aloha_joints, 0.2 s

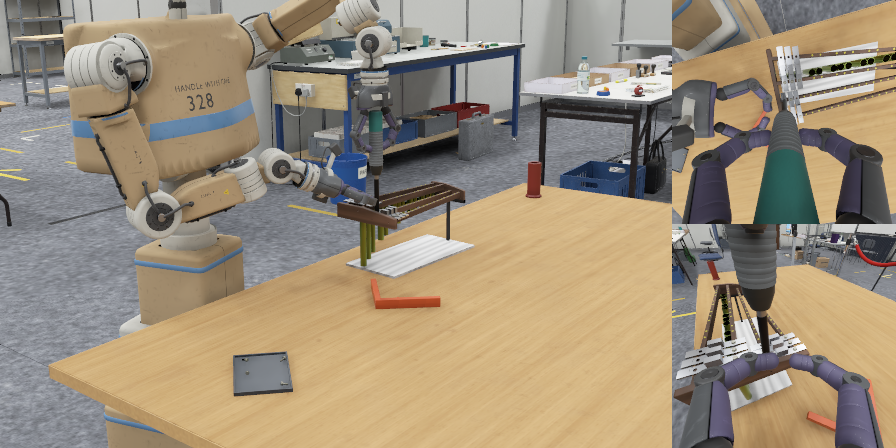R joints 8 -7 -52 99 7 -44 89, 394 134 179, 63 65 -42, 72 -70 0, 10, tips 0 -14 130, 0 13 131. L joints 123 15 -119 100 -65 28 56, 392 166 279, 0 0 -100, 46 89 0, 24, tips 0 21 130, 0 -19 130. Torso joints 543. Base. Camera 1088 -1554 640, -40 87 -27, 91 41 -3
[2.153, 0.262, -2.078, 1.749, -1.137, 0.481, 0.973, 0.19, 0.000, 0.021, 0.130, 0.000, -0.019, 0.130, 0.147, -0.121, -0.911, 1.734, 0.130, -0.772, 1.555, 0.08, 0.000, -0.014, 0.130, 0.000, 0.013, 0.131, 0.543, 0.000, 0.000, 0.000]

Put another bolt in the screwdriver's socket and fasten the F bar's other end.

[2.135, 0.260, -2.085, 1.748, -1.128, 0.465, 0.974, 0.07, 0.000, 0.008, 0.122, 0.000, 0.001, 0.119, 0.149, -0.122, -0.909, 1.733, 0.128, -0.773, 1.557, 0.08, 0.000, -0.014, 0.130, 0.000, 0.013, 0.131, 0.542, 0.000, 0.000, 0.000]
